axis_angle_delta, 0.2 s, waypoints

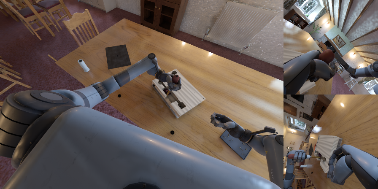R 364 -287 121, -17 99 1, 80 14 -58, 0, tips 17 40 108, 24 51 109, 6 44 73, -13 40 65. L 405 -58 211, -91 -42 2, -42 91 -2, 0, tips 38 -59 105, 24 -36 71, 6 -35 70, -12 -32 65. Base. Head 21 62. Camera 109 23 649, 44 17 -88, 36 -93 0

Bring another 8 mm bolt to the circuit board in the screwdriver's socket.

right position: 0.0 -0.1 0.0; rotation: 0.89 0.45 -0.01 0.5; thumb: 0.0 -0.6 0.0; index: 0.1 0.8 0.1; middle: 0.0 0.0 0.2; ring: 0.0 0.0 0.2
left position: 0.2 0.1 0.6; rotation: -0.05 0.80 0.60 0.9; thumb: -0.2 -0.6 -0.3; index: 0.1 -0.8 -1.4; middle: 0.0 -1.1 -1.2; ring: -0.1 -1.1 -1.3
base: 0.0 0.0 0.0
